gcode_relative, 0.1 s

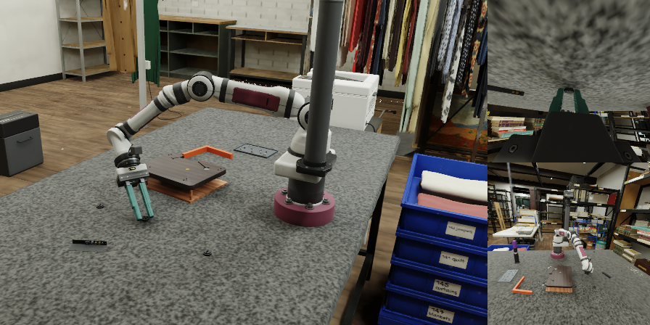R 361 257 22, -60 41 -68, -58 -81 3, 20. Camera -286 1144 587, 36 -86 -36, -92 -40 4

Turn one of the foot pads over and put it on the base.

G91 G1 X0.1 Y0.2 Z0.9 A-3.6 B-2.1 C0.7 S18.1
